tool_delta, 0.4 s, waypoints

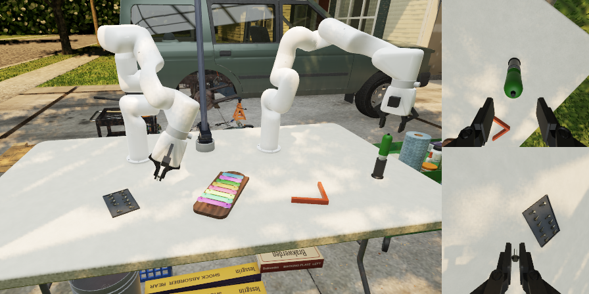R -215 477 840, -41 90 -14, -91 -42 -3, 11. L 674 361 1015, 0 100 0, 64 0 -77, 60. Camera 1360, 0 41 91, 100 0 0

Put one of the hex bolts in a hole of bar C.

R504449481516490453489 L500500500
